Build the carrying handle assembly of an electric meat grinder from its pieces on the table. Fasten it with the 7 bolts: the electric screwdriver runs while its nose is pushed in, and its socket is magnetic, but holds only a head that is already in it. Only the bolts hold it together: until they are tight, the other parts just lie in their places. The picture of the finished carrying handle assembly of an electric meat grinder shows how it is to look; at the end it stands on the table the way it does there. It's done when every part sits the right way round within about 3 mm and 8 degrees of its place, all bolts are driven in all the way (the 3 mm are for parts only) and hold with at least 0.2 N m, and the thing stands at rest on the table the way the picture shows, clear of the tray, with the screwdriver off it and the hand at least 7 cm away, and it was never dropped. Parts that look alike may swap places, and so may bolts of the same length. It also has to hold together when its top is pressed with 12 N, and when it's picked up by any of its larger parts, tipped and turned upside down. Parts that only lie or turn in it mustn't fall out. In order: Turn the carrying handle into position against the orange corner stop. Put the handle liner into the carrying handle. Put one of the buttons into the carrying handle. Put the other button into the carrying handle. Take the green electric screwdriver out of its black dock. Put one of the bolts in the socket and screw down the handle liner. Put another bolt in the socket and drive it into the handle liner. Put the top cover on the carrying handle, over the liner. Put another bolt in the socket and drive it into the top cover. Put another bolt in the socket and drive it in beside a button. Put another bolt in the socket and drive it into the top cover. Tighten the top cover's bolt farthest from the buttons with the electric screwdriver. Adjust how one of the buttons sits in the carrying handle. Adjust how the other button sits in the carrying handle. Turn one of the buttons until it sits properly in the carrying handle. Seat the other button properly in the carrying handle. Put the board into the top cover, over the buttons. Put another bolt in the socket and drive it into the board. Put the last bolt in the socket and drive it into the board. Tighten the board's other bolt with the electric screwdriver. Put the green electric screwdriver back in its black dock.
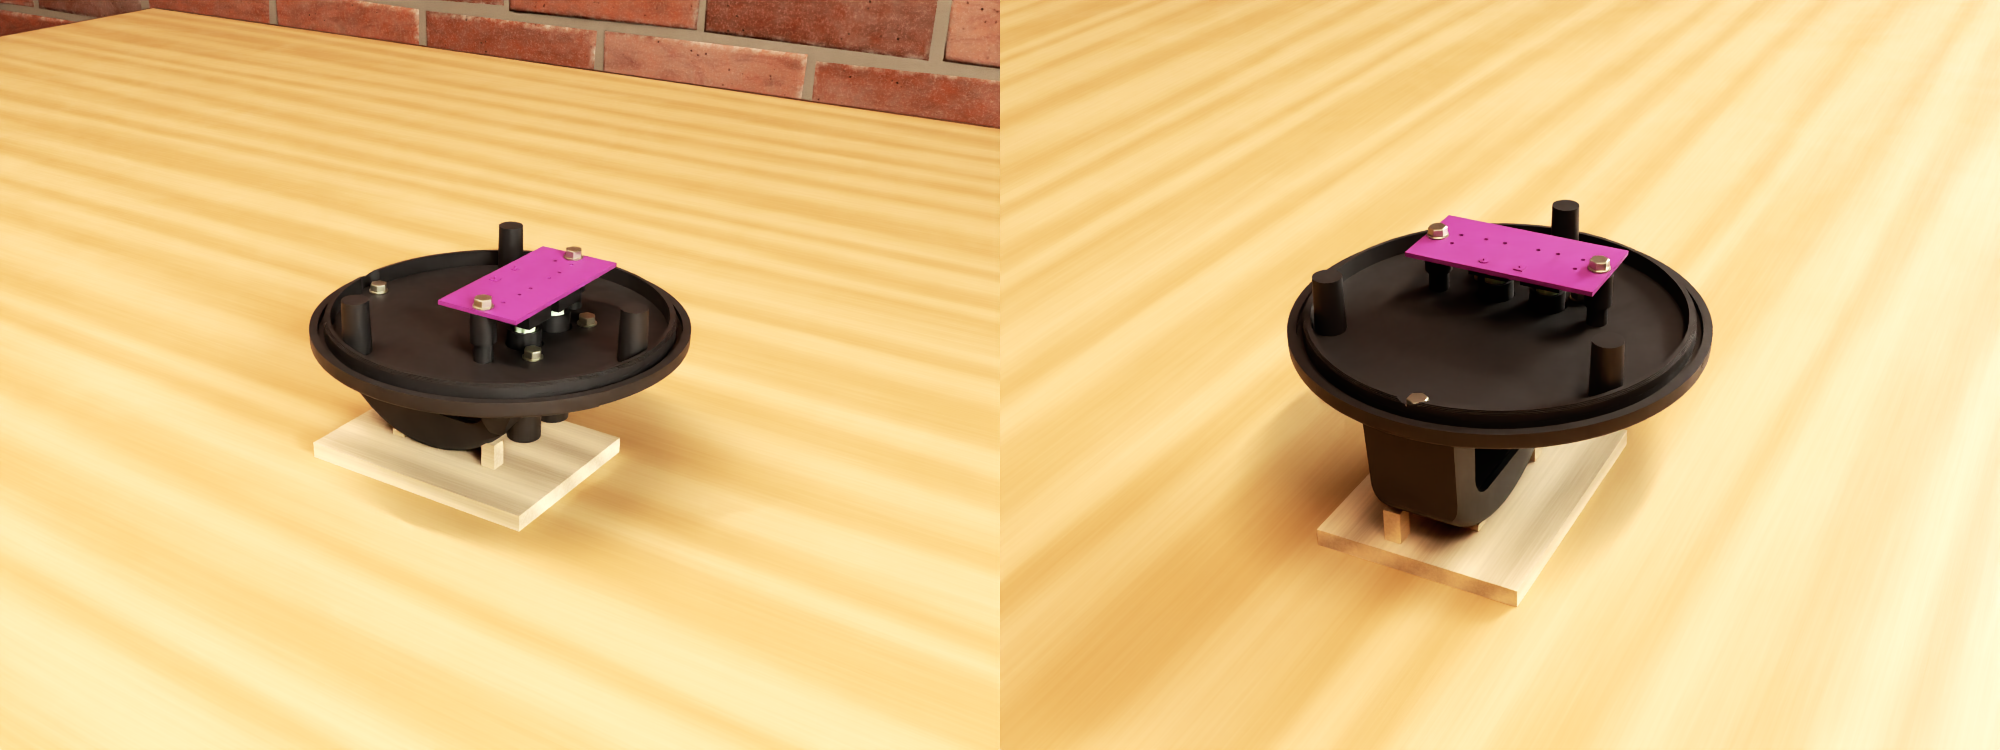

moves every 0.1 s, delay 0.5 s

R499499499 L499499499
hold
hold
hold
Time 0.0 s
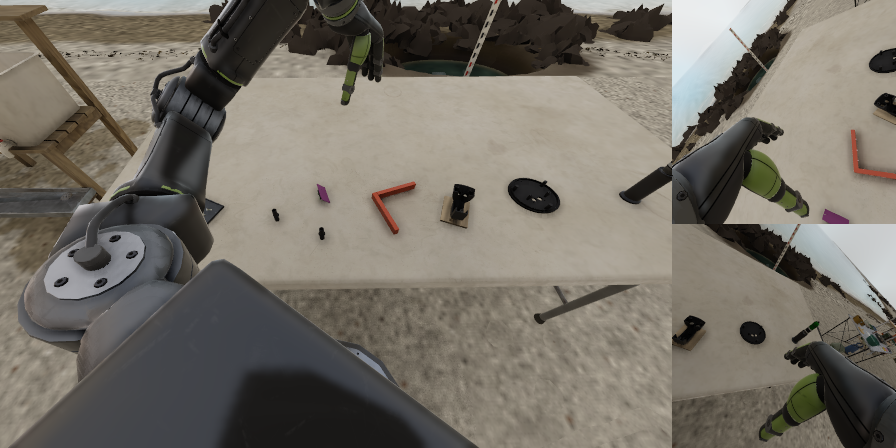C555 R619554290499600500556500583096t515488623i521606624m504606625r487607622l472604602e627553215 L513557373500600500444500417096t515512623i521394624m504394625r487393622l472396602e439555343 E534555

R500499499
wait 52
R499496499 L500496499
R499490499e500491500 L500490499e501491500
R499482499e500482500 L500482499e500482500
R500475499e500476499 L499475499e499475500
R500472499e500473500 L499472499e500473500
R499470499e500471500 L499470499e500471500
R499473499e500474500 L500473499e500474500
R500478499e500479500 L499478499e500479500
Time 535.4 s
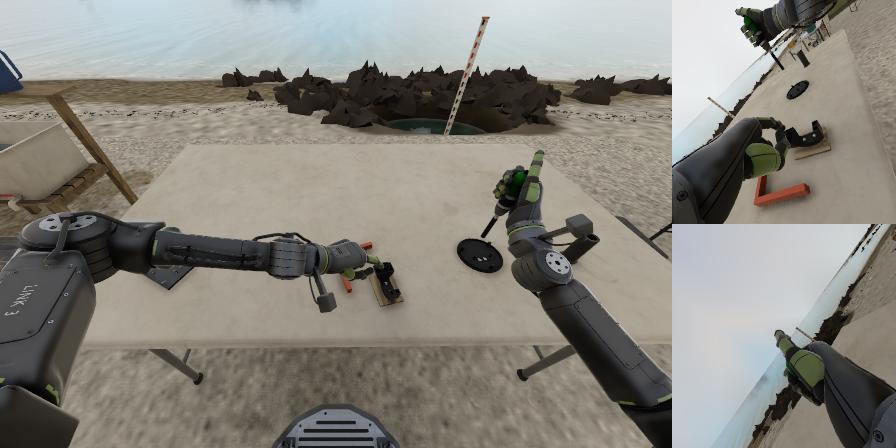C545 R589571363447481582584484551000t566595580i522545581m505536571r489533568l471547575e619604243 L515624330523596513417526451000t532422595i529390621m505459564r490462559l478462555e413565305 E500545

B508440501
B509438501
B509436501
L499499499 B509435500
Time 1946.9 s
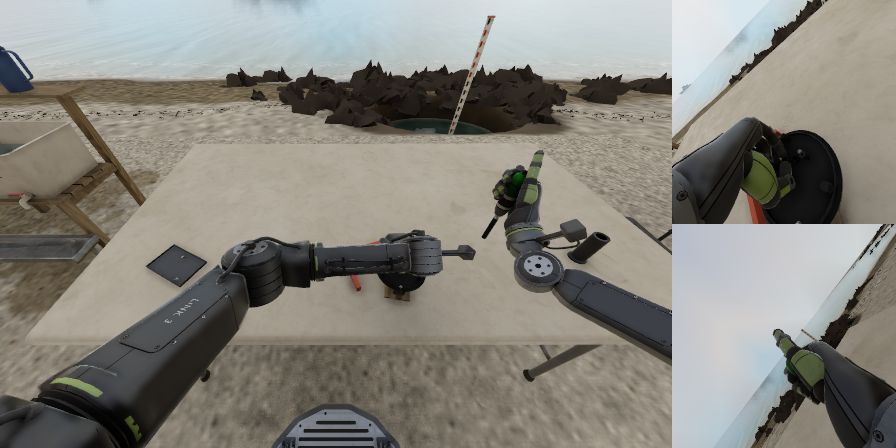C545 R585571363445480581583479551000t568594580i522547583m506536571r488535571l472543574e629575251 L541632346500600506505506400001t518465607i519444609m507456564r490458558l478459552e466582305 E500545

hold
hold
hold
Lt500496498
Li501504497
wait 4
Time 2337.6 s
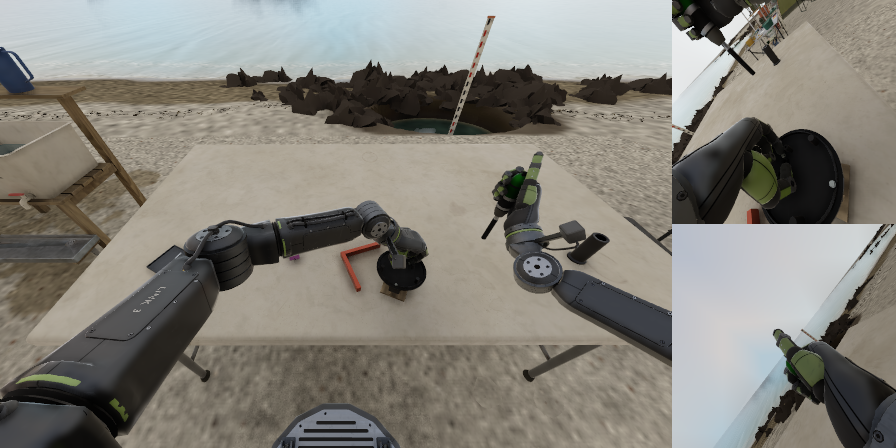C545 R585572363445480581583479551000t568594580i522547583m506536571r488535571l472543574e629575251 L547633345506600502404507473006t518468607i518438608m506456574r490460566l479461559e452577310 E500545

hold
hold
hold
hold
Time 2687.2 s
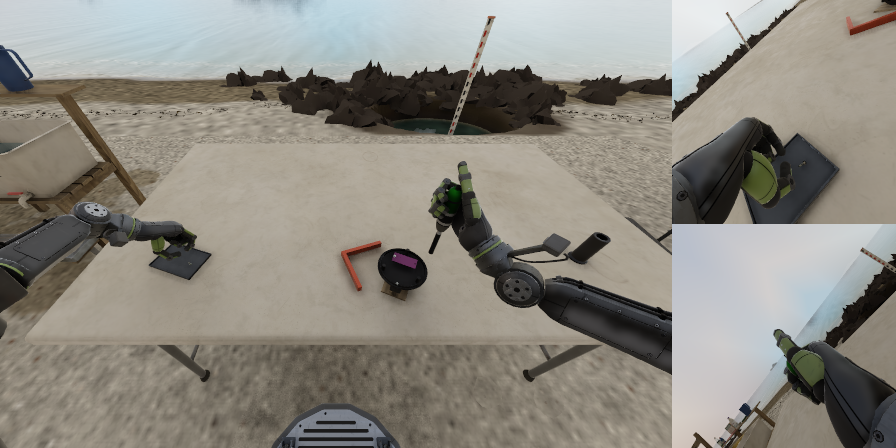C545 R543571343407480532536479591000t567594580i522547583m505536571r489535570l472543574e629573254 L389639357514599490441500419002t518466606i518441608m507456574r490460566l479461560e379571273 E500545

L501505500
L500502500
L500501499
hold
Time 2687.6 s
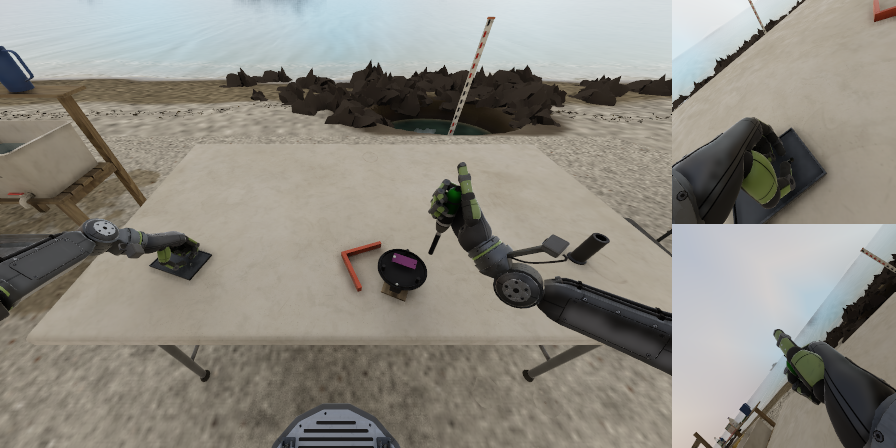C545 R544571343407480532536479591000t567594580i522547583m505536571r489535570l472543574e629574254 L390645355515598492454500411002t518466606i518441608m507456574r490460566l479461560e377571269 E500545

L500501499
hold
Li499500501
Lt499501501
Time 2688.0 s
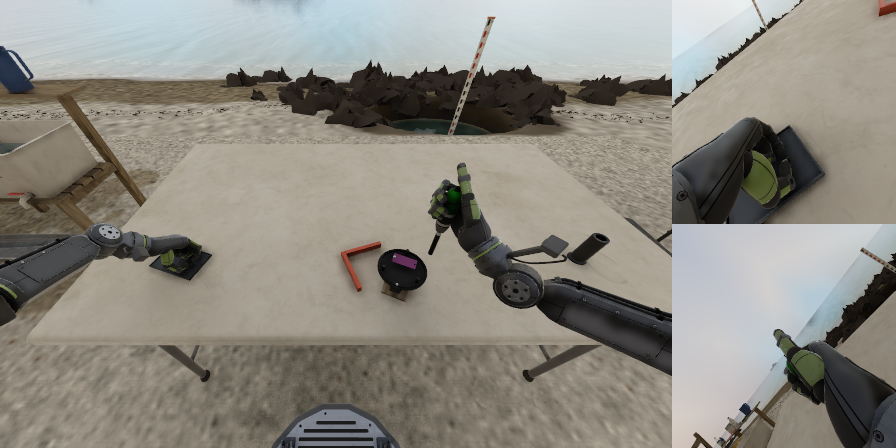C545 R543571343407480532536479591000t567594580i522547583m505536571r489535570l472543574e629574254 L390648355515598492454500411002t518465606i518441607m507456574r490460566l479461560e377572270 E500545

hold
Lt500497499i501502499r500500499l500500499
Lt500495498i501504498m500500497r500500497l500500497
Lt500494497i501505497
Lm500500497r500500497l501500497
Li500503499m500500497r500500497l501499497
Lt500499501i500501501m500500497
Lt500498500i500502500m500500497r500500497l500500498
Lt500497500i500503500m500500497r500499497l500500498
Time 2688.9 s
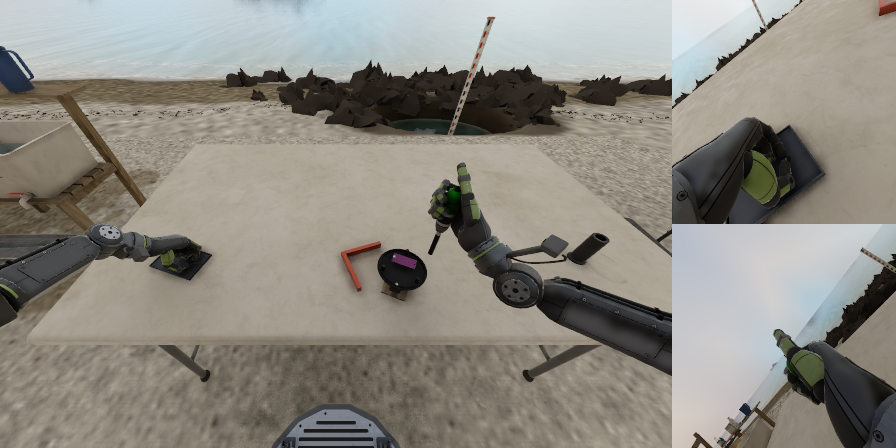C545 R543572343407480532536479591000t567594580i522547583m505536571r489535570l472543574e629574254 L390648355515598492454500411000t518462605i519444606m507456572r490460564l479461558e377573270 E500545

Lm500500497l500500498
Lt501497499i501504499m500500497r500499498l500499498
Lt501496498r500499498
Li501504498m500499498l500499499
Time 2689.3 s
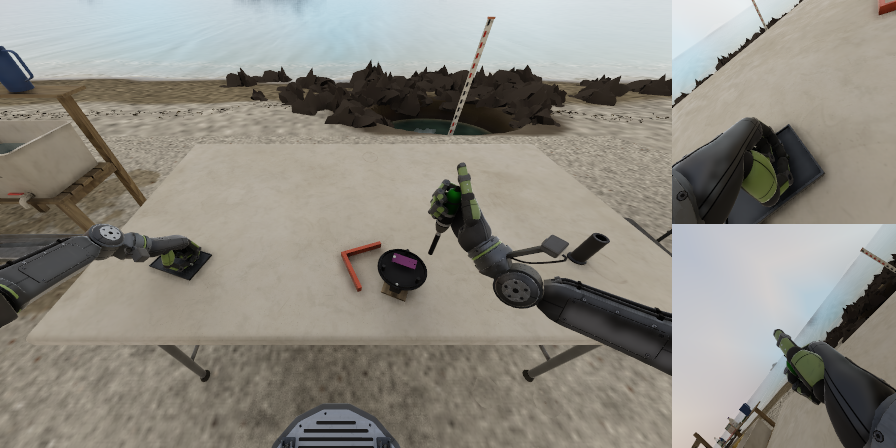C545 R543571343407480532536479591000t567594580i522547583m505536571r489535570l472543574e629574254 L390648355515598492454500411000t518460604i519446606m507456568r490460561l479460555e377573270 E500545

L500499499r499499499l500499499
L500497499r499499499
L500495499
L501492499r500499499l500499500
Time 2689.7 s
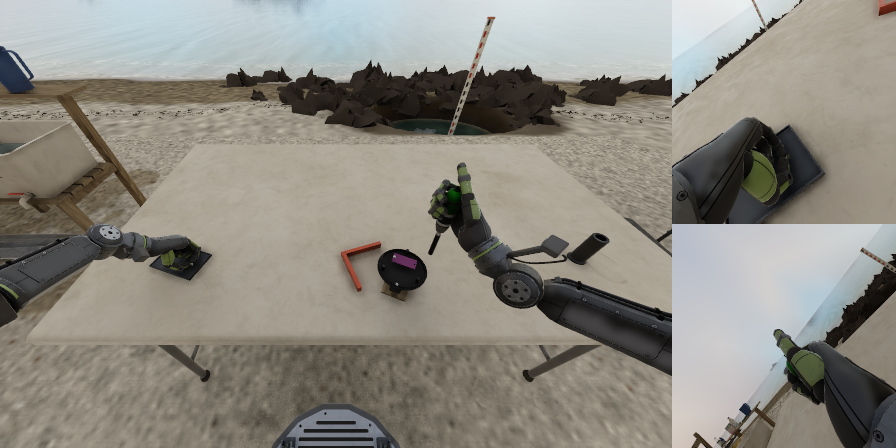C545 R543571343407480532536479591000t567594580i522547583m505536571r489535570l472543574e629574254 L390648355515598492454500411000t518460605i519446606m507456564r490459558l479460552e377573270 E500545

L501490500
L500490500
L500493499
hold
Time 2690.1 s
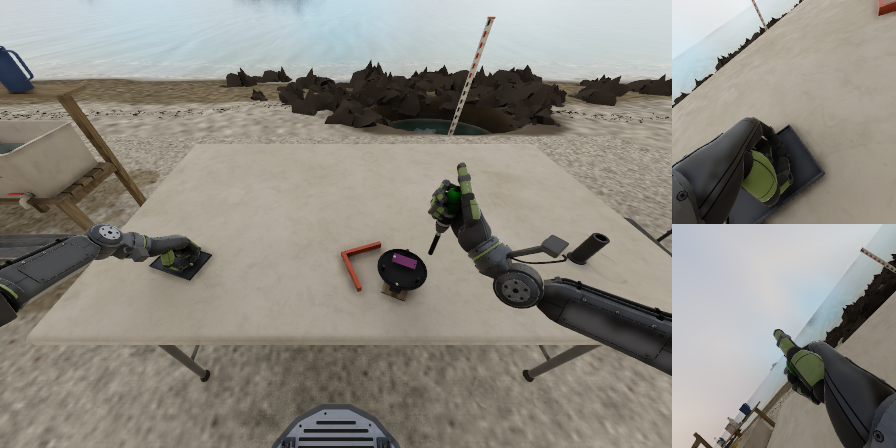C545 R543572343407480532536479591000t567594580i522547583m505536571r489535570l472543574e629574254 L390648355515598492454499411000t518460605i520447606m507455563r490458556l478459551e377572269 E500545

hold
hold
Lt500496499
hold
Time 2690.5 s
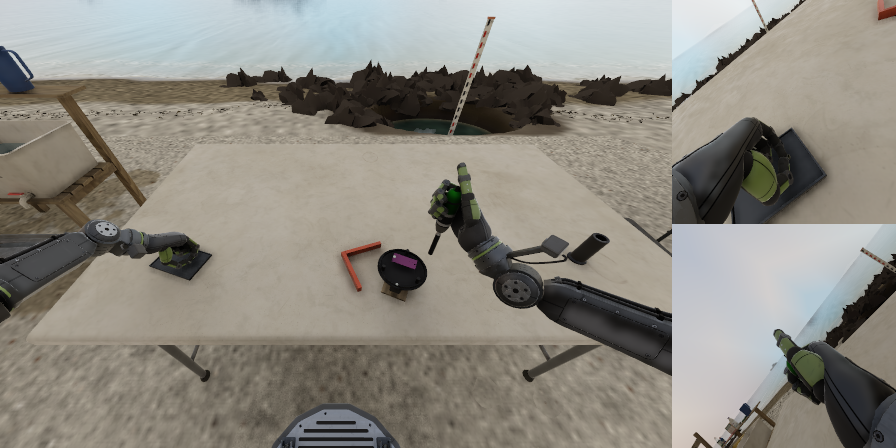C545 R543571343407480532536479591000t567594580i522547583m505536571r489535570l472543574e629574254 L390644355515598492454500411000t518460605i520447606m507455563r490457556l478458551e376571269 E500545

Li500504498
Lt500496498i500505497
Li501505497
hold
hold
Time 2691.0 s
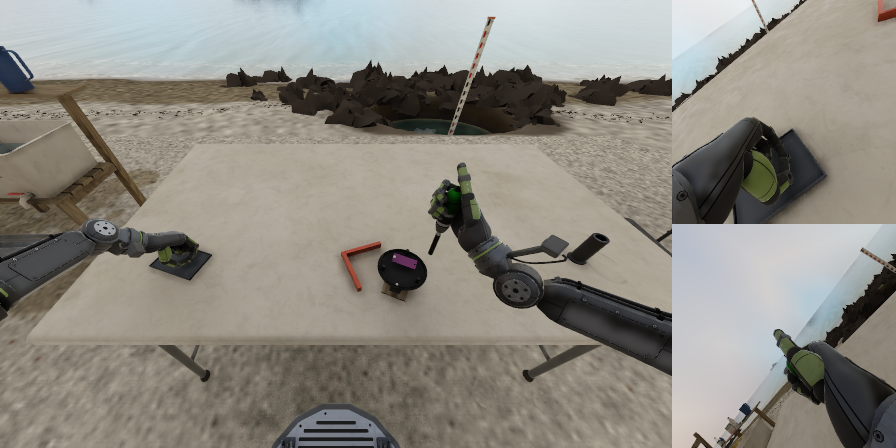C545 R543571343407480532536479591000t567594580i522547583m505536571r489535570l472543574e629574254 L390644355515598492454500411000t518459605i519446607m507455563r490457556l478458551e376571269 E500545

hold
hold
hold
hold
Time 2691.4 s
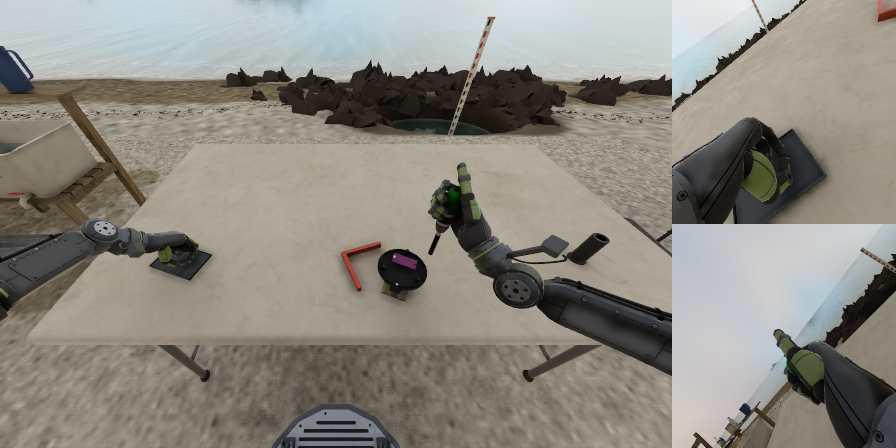C545 R543571343407480532536479591000t567594580i522547583m505536571r489535570l472543574e629574254 L390644355515598492454500411000t518459605i519446607m507455563r490457556l478458551e376571269 E500545

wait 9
Lt501496498
hold
hold
hold
hold
hold
hold
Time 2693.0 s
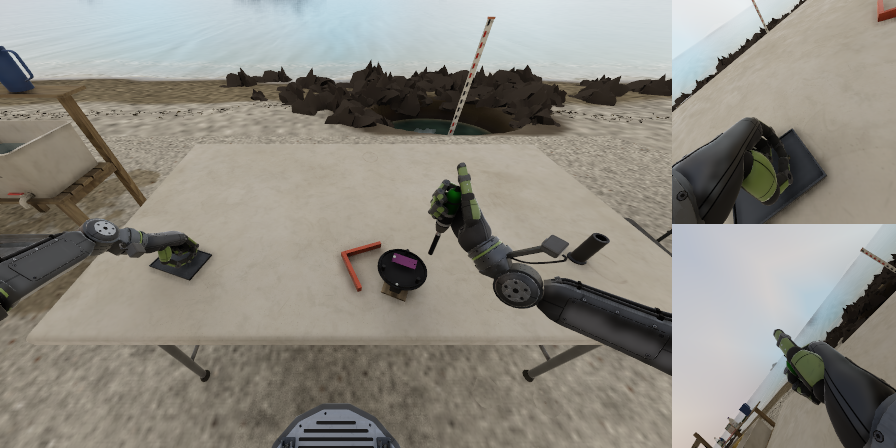C545 R543571343407480532536479591000t567594580i522547583m505536571r489535570l472543574e629574254 L390644355515598492454500411000t518459605i519447607m507455563r490457556l478458551e376571269 E500545

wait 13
R497499501500499501500 L502497499500499500500
R493500504499498503500 L504494499500498500500
R483503509498497506500 L510492499500495500500
R471506514497496509500 L519491499500491499500
R463508519496494512500 L528492499500486497500
R460508522495493513500 L535493498500483495500
R458508523495493513500 L539494497500482491500
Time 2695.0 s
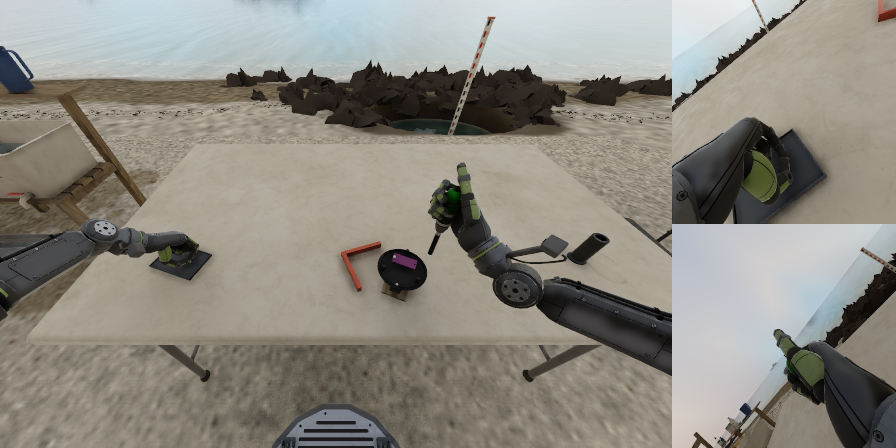C545 R542572344407478531535480591000t567594580i522547583m505536571r489535570l472543574e628576256 L391644355516598492455499411000t518459605i519447607m507455563r490457556l478458551e376570268 E500545

R458509521494494513500 L540495495500481487500
R460509519494494513500e462522529 L538496495501482485500e498495498
R463509517494494512500 L536496496501483486500e499500498
R464508517494494511500 L535495496502484486500
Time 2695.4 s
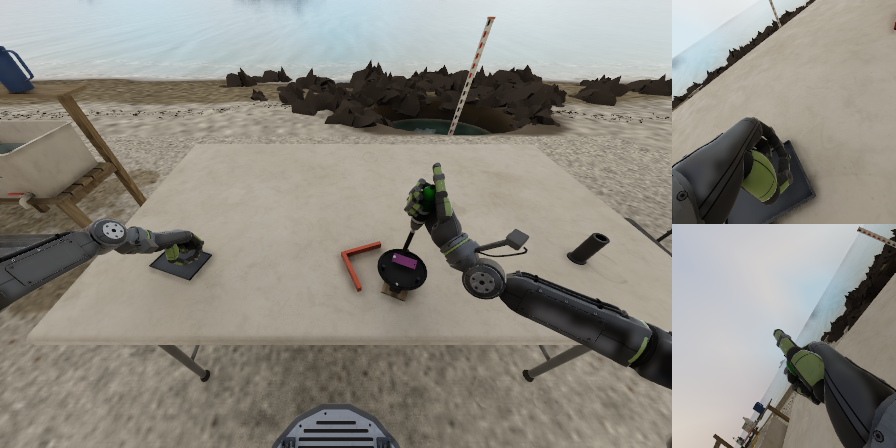C545 R530574351409466525530489595000t567594580i522547583m505536571r489535570l472543574e617590268 L400641355519598494470500405000t518459605i519447607m507455563r490457556l478458551e374567265 E500545

R465508517494494511500 L534496496503484486500e501519492
R466507517494495510500 L533496496504485486500
R465507517493495510500 L534497495505484487500
R465507517492494511500 L536496496506483487500
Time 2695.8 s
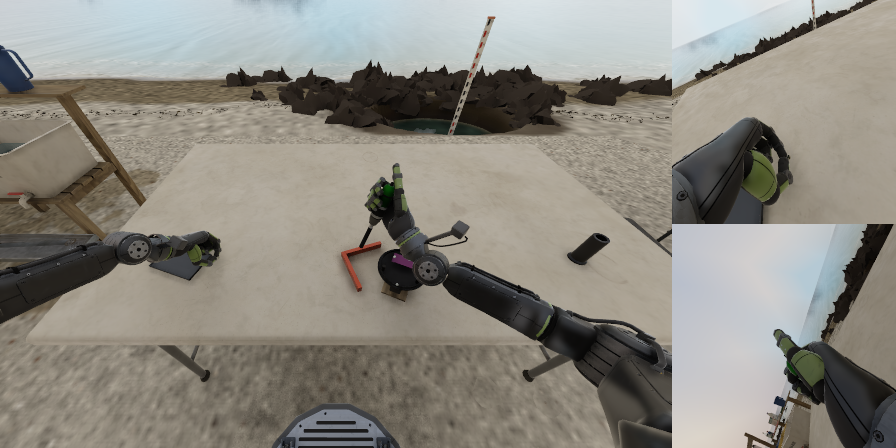C545 R512578360416450520521502598000t567594580i522547583m505536571r489535570l472543574e601600280 L417639353537593502496504400000t518459605i519447607m507455563r490457556l478458551e373565263 E500545

R468509513493495509500 L538496496507482487500e516550487
R473510508495496506500 L540495496509482487500
R480511501497498504500 L540496495510481487500
R487510496 L539497496511481488500
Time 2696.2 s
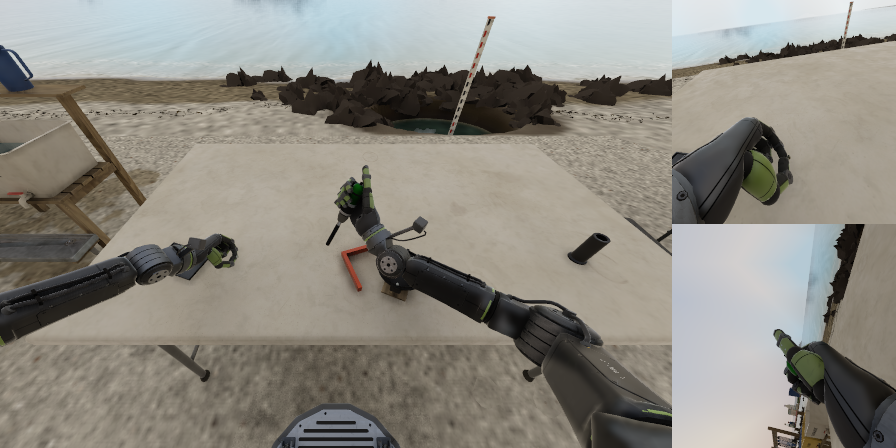C545 R497581367423438517511514598000t567594580i522547583m505536571r489535570l472543574e584603289 L432637353553583517520507402000t518459605i519447607m507455563r490457556l478458551e374575259 E500545

R490512493 L535500497510483490500e544552487
R491511493 L530502498509487492500
R492508494 L521504498506491495500
R495505496 L512504498503495497500
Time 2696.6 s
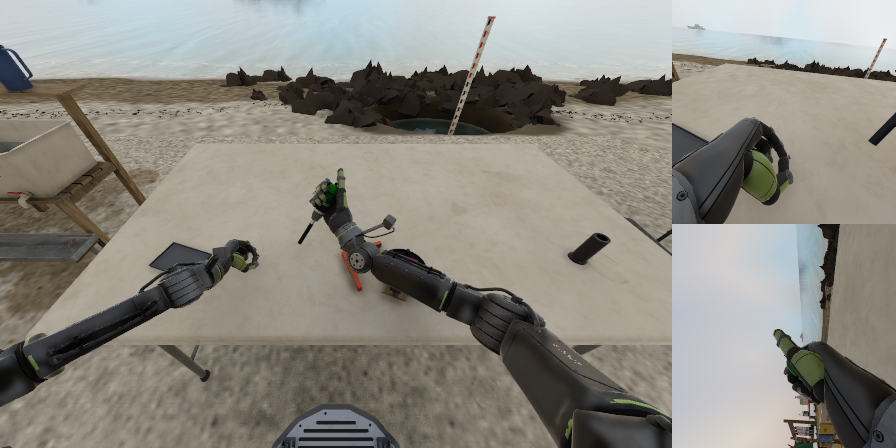C545 R484585372430430517502523597000t567594580i522547583m505536571r489535570l472543574e571604293 L449635352560569540546511412000t518459605i519447607m507455563r490457556l478458551e384597253 E500545

R498502497 L505502499502498499500
L502500499
hold
hold
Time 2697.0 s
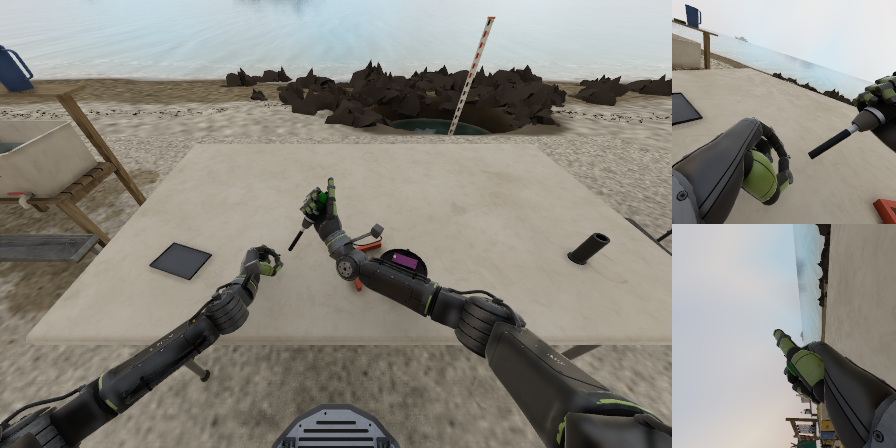C545 R479591370431430518502523597000t567594580i522547583m505536571r489535570l472543574e566606292 L463635352558554561566514426000t518459605i519447607m507455563r490457556l478458551e400616249 E500545

hold
hold
hold
hold
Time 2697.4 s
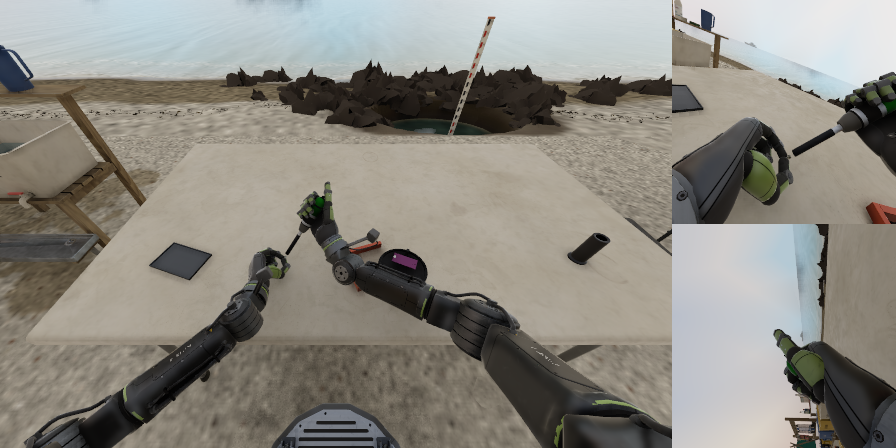C545 R478592369431430518502523597000t567594580i522547583m505536571r489535570l472543574e566607292 L464636352556552564569514429000t518459605i519447607m507455563r490457556l478458551e402617248 E500545

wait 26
Li501505497
hold
hold
hold
hold
hold
hold
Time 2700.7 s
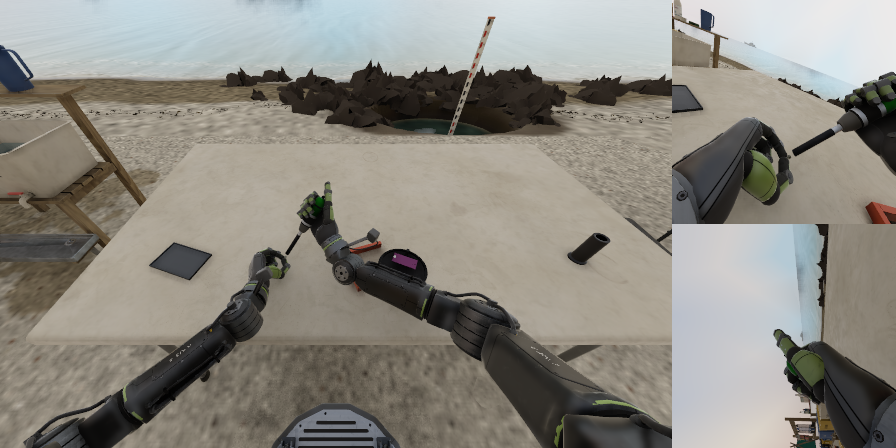C545 R478592369431430518502523597000t567594580i522547583m505536571r489535570l472543574e566607292 L464636352556552564568514429000t518459605i520447607m507455563r490457556l478458551e402617248 E500545

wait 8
R503500497501501502500
R504502495503501503500
R502502495502501502500
R500500497 L501499499
R500500498
hold
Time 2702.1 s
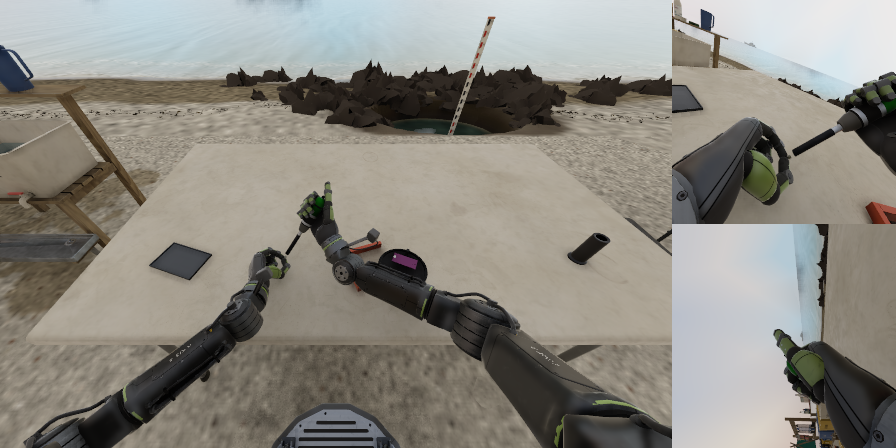C545 R478592369432429518502523597000t567594580i522547583m505536571r489535570l472543574e566607292 L464636352556552564568514429000t518459605i520447607m507455563r490457556l478458551e402617248 E500545

R501500497
R502499496
R501498498
R499498500
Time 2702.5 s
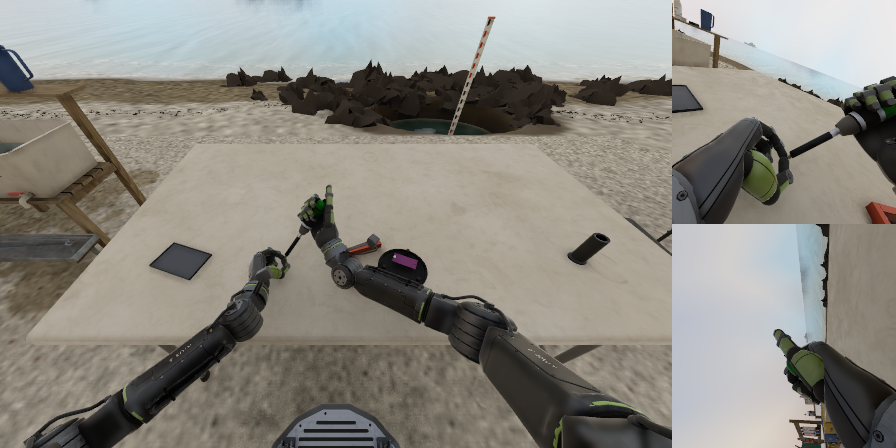C545 R478594368433428517503521598000t567594580i522547583m505536571r489535570l472543574e565608291 L464636352556552564568514429000t518459605i520447607m507455563r490457556l478458551e402617248 E500545

R500498499
R501498497
R501498498
R499498499 L501498499
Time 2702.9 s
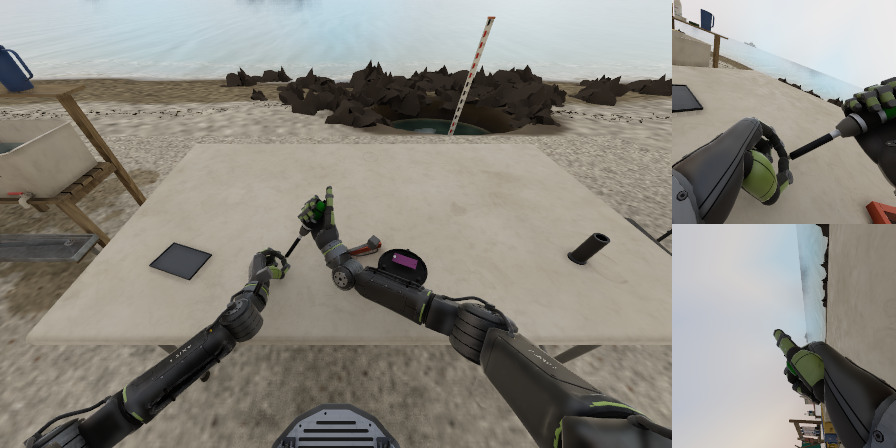C545 R479594367433428517503521598000t567594580i522547583m505536571r489535570l472543574e565608291 L464636352556552564568514429000t518459605i520447607m507455563r490457556l478458551e402617247 E500545

R500499498
R502499497e503498502
R501499498
R499498500
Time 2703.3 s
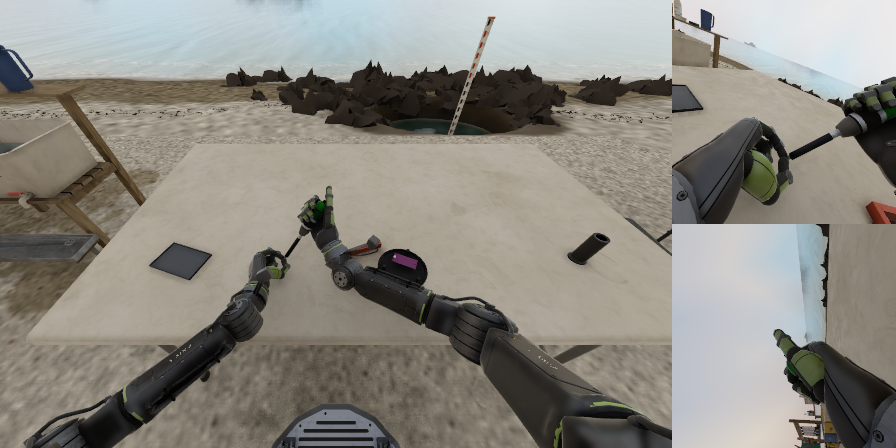C545 R479594367433428517503521598000t567594580i522547583m505536571r489535570l472543574e565608290 L464636352556552564568514429000t518459605i520447607m507455563r490457556l478458551e402617247 E500545

R500498499
R501498497
R500498498
R499498500
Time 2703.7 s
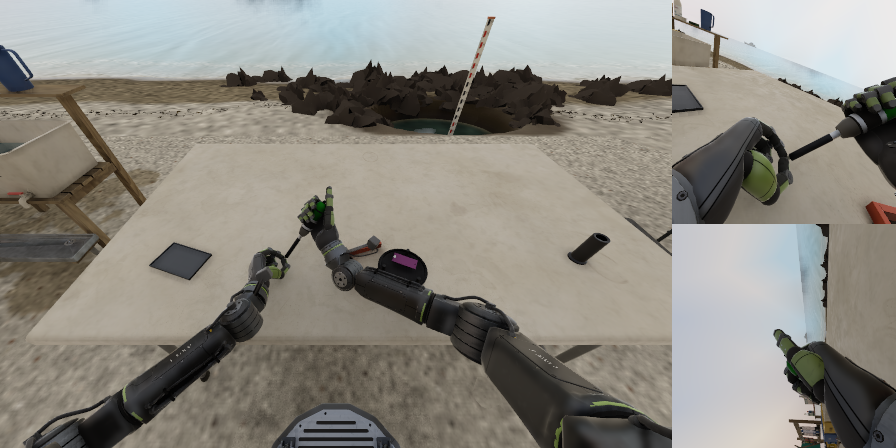C545 R479594367433428517503521598000t567594580i522547583m505536571r489535570l472543574e566608291 L464636352556552564569514429000t518459605i520447607m507455563r490457556l478458551e402617247 E500545

R500498499
R501498497
R500499497
R499499498
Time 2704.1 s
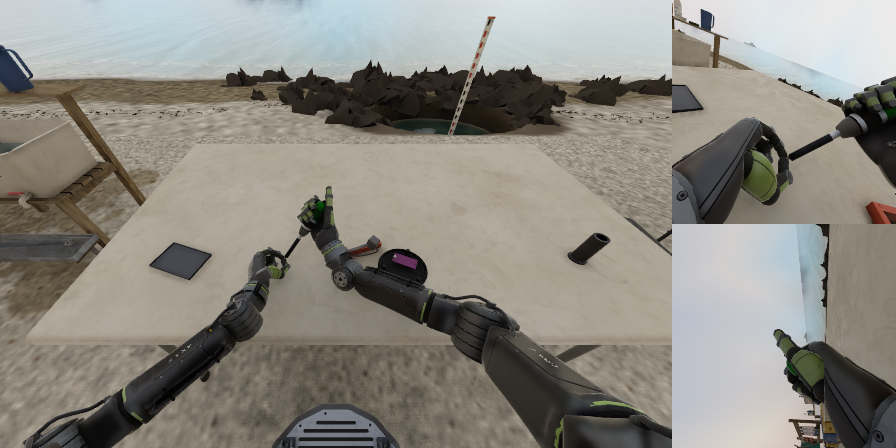C545 R478593367433428517503521598000t567594580i522547583m505536571r489535570l472543574e566608291 L464636352556552564568514429000t518459605i520447607m507455563r490457556l478458551e402617247 E500545

R498500498
R498501498
R497501497
R497502496
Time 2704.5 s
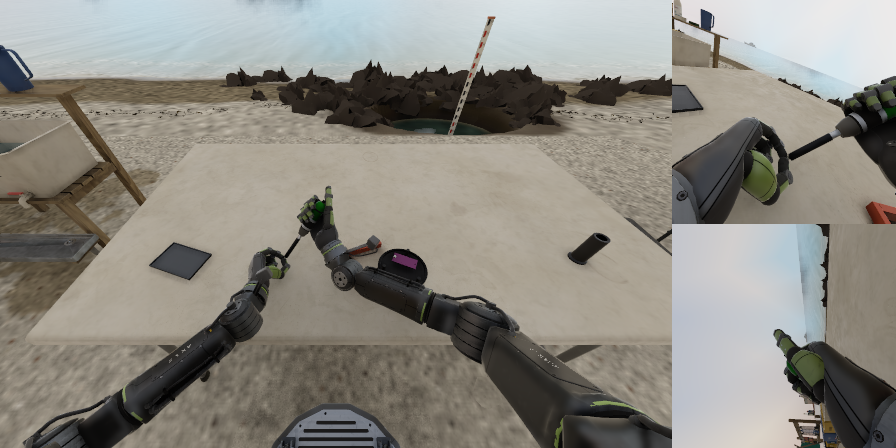C545 R478593367433428517503521598000t567594580i522547583m505536571r489535570l472543574e566608291 L464636352556552564568514429000t518459605i520447607m507455563r490457556l478458551e402617247 E500545

R497502496
R498502497 Lt501496498
R498503497
R498503496
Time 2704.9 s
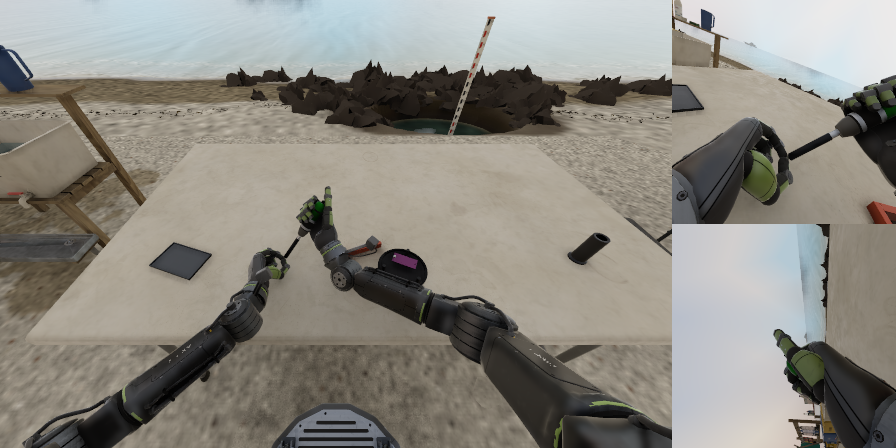C545 R477594366433428517503521598000t567594580i522547583m505536571r489535570l472543574e565608291 L464637352556552564569514429000t518459605i520447607m507455563r490457556l478458551e402617247 E500545

R498502496
Lt501495498
R498502497
Li501506496
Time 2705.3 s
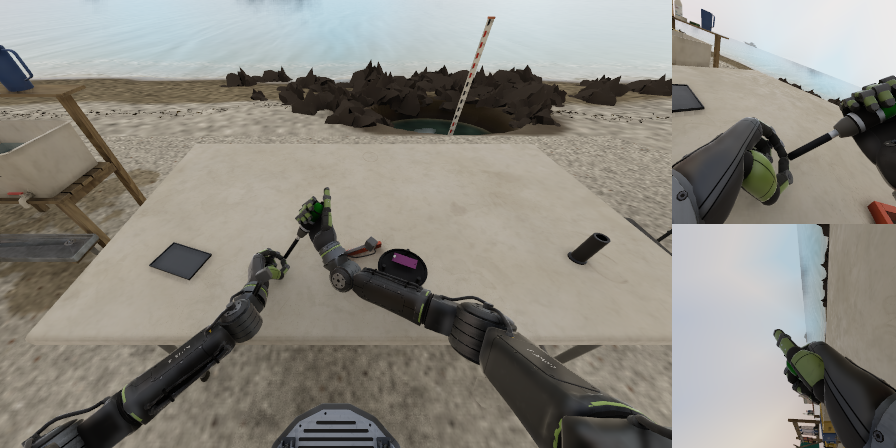C545 R477594366433428517503521598000t567594580i522547583m505536571r489535570l472543574e565608291 L464637352556552564569514429000t518459605i520447607m507455563r490457556l478458551e402617247 E500545

R500501499
R502499500 Lt501496498
R503498501
R504498501
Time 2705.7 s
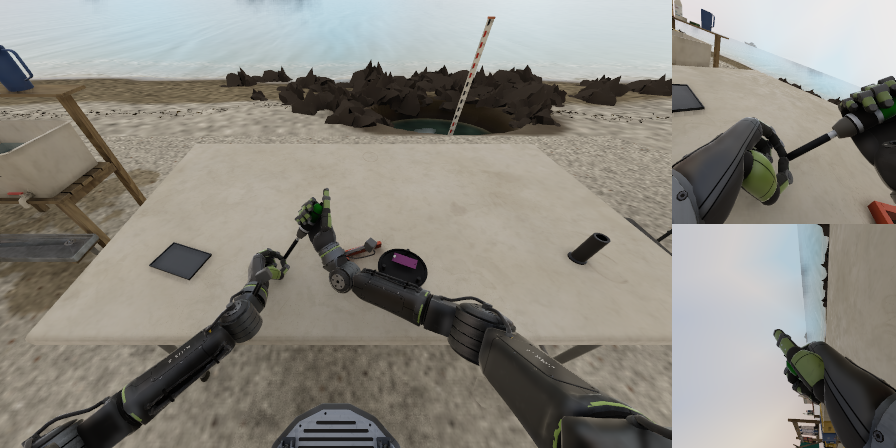C545 R477595366433428517503520598000t567594580i522547583m505536571r489535570l472543574e564608291 L464637352556552564569514429000t518459605i520446607m507455563r490457556l478458551e402617247 E500545

R503498500
R503497500
R502497500
R502496501
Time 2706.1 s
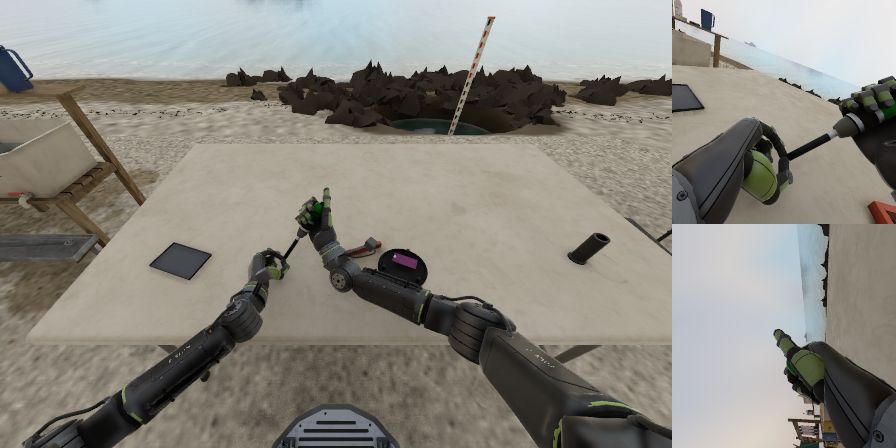C545 R477594366433428517503521598000t567594580i522547583m505536571r489535570l472543574e565608291 L464637352556552564569514429000t518459606i520447607m507455563r490457556l478458551e402617247 E500545

R502497500
hold
hold
hold
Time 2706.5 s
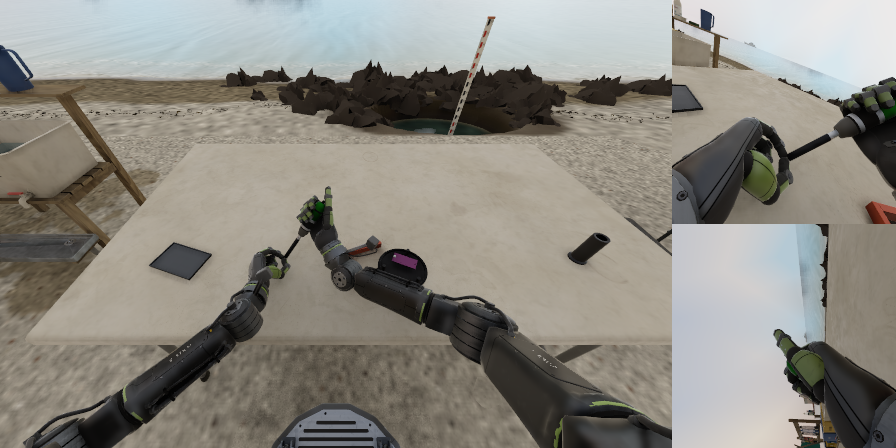C545 R478594367433428518503521598000t567594580i522547583m505536571r489535570l472543574e565608291 L464636352557552564568514429000t518459606i520447607m507455563r490457556l478458551e402617248 E500545

hold
Lt500497499i500503498
Lt500499500i500501500
Lt500502500i500498500
Lt500505500i500496500
L501499499t500509501i500491500m500501502r500501502l500501501
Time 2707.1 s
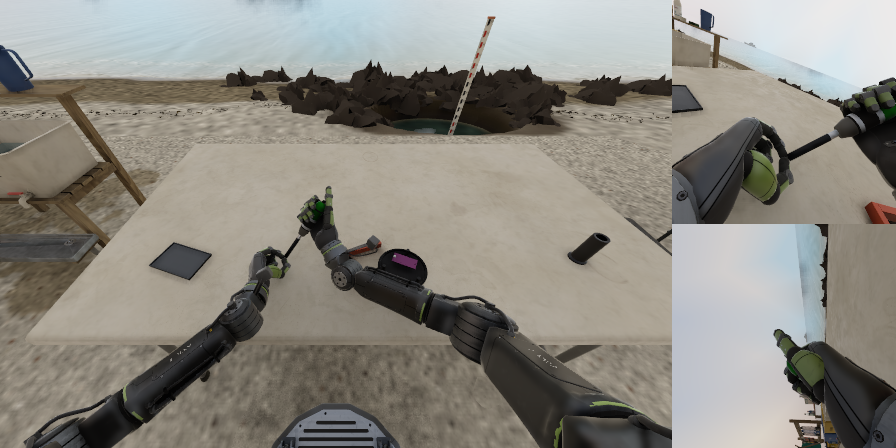C545 R478594367433427518503522598000t567595580i522547583m505536571r489535570l472543574e565608291 L464636352556552564568514429000t518459606i520447607m507455563r490457556l478458551e402617248 E500545

Li499493500m500501506r500502504l501502503
Lt499505500i498495500m500502507r500501503l501502506
Lm499500506r500501506l500501504
Lm499500505
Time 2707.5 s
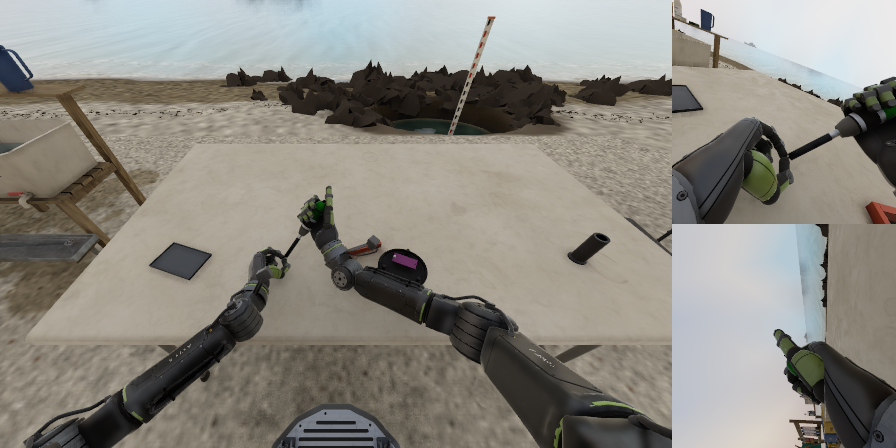C545 R478593367433428518503521598000t567595580i522547583m505536571r489535570l472543574e565608291 L464636352556552564569514429000t518461606i520445607m507455563r490457556l478458551e402617248 E500545

Lm500499504r500501505l500500502
Lr500500502
Lr500500502
Ll500500501
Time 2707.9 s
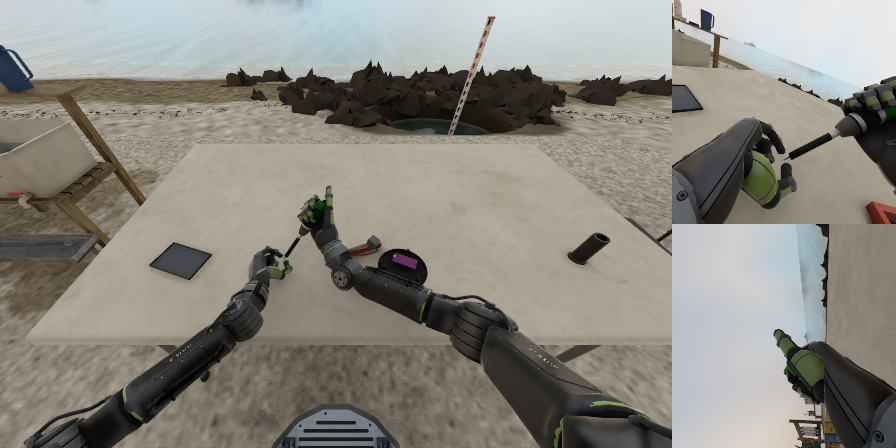C545 R478593367433428517503521598000t567595580i522547583m505536571r489535570l472543574e565608291 L464636352556552564568514429006t518469606i518437607m507457570r490459560l478460556e402617248 E500545

hold
Ll501500501
hold
hold
Ll500501501
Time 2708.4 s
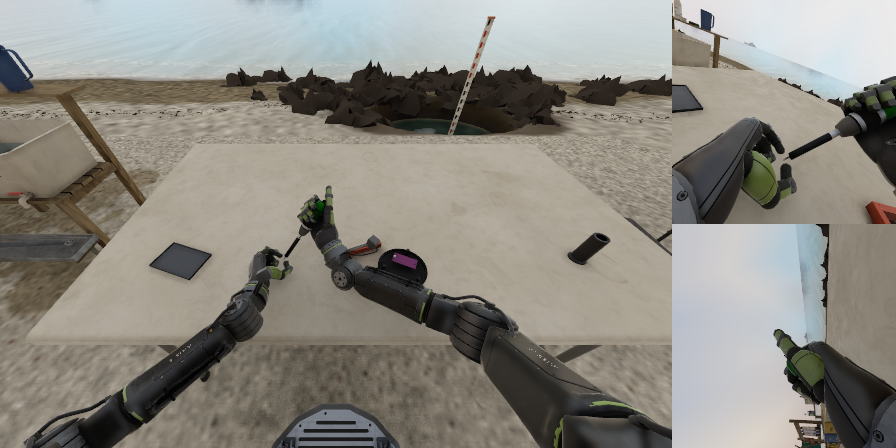C545 R478593367433428517503521598000t567595580i522547583m505536571r489535570l472543574e565608291 L464636352556552564568514429007t518469606i518437607m507456574r490460566l478460558e402617248 E500545

hold
hold
hold
hold
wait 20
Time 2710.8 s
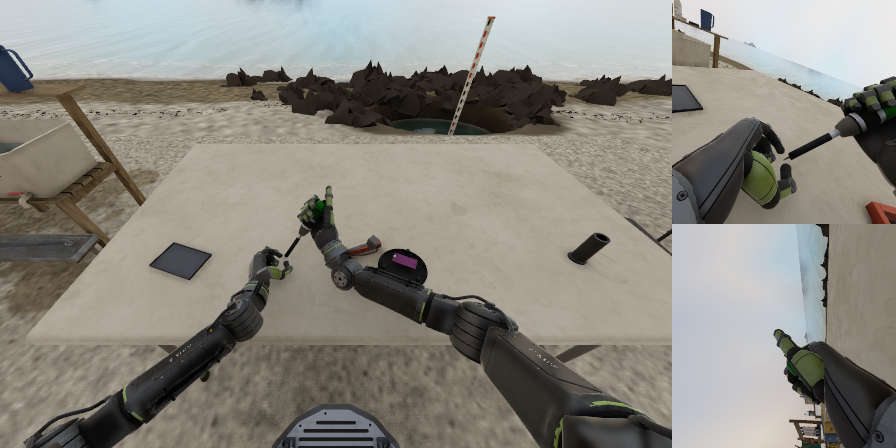C545 R478593367433428517503521598000t567595580i522547583m505536571r489535570l472543574e565608291 L464636352556552564568514429007t518469606i518437607m507456574r490460566l479461560e402617248 E500545

hold
R502497500
R503495501
R505491502
R507487503
R510480504 L501497499
R513473506500500499500 L501494499
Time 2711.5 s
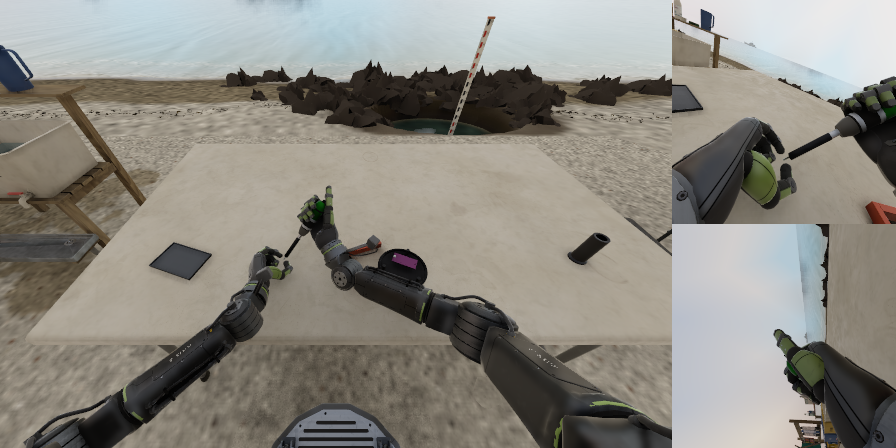C545 R478593367433428517503521598000t567595580i522547583m505536571r489535570l472543574e566608291 L464636352556552564568514429007t518469606i518437607m507456574r490460566l479461560e402617248 E500545

R518471503502501497500 L506489498498503503500
R524475498503503495500e526493498 L514484496494507505500
R532483490505505492500 L527483492490513510500
R539489484507506489500 L538485489487518515500e496482542
